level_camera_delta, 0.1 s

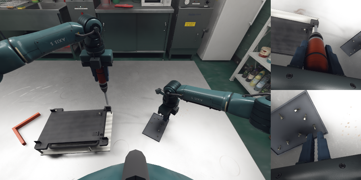R 164 587 394, 3 100 -2, 70 -1 71, 8. L -142 347 434, 0 100 0, 100 0 3, 34. Base. Head 0 44. Camera 1385, 0 69 72, 100 0 0

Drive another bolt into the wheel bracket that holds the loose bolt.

R499506502500498500501 L494503500500500500490 B500500500
